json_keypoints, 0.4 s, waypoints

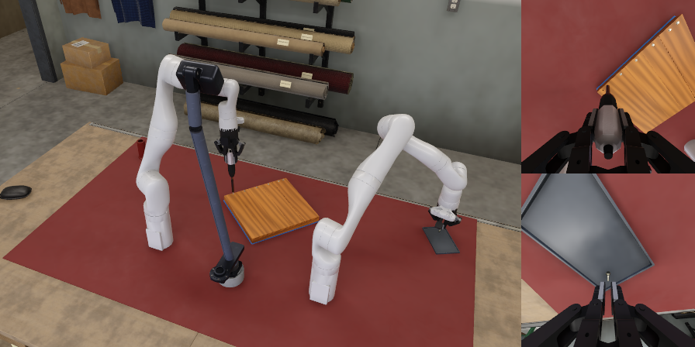R 551 -696 803, 27 -6 -96, 21 98 0, 8. L 427 191 968, -10 -9 -99, 8 -99 8, 29. Camera -997 -499 2074, 74 29 -60, 37 -93 1
{"right": {"points": [518.8, -689.3, 918.3, 548.1, -710.0, 802.9, 553.9, -682.7, 802.9]}, "left": {"points": [438.1, 201.6, 1087.1, 428.4, 166.6, 970.1, 424.6, 214.9, 966.1]}}

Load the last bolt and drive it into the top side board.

{"right": {"points": [518.8, -689.1, 918.4, 548.0, -710.4, 803.1, 554.1, -682.1, 803.0]}, "left": {"points": [407.6, 175.0, 1091.7, 409.3, 157.4, 971.7, 406.8, 192.2, 971.6]}}
